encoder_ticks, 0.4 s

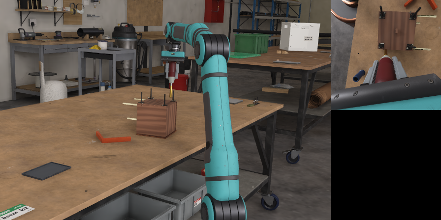R joints 44 16 74 5 103 19, 580 -481 268, -10 21 -97, 89 45 1, 35. Base. Camera -501 1337 555, 51 -83 -21, -85 -53 3
2552,2229,2885,2105,3224,2269,35,0,0,2048

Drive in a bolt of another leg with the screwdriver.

2485,2193,2912,2061,3098,2334,0,0,0,2048
